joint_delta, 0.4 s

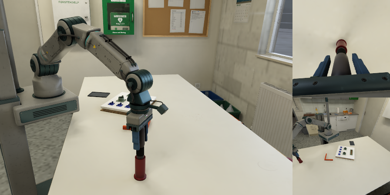R joints 86 56 11 64 -10 59 -11, 170 -654 152, 1 -3 -100, -90 -43 0, 54. Torso joints 546. Base. Camera -253 -1186 569, 60 72 -34, 77 -64 2

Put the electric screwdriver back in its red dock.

R500495500500501509499501
